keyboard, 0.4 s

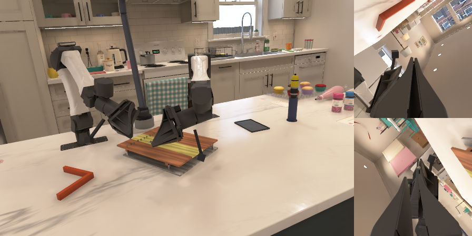R -171 271 719, 75 27 -60, 12 84 53, 14. L -85 294 682, -95 24 -19, -5 -73 -69, 2. Camera 412, -2 30 95, 100 7 0

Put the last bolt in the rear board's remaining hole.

L> a54 r5 w7 k10 e9 j2 x1
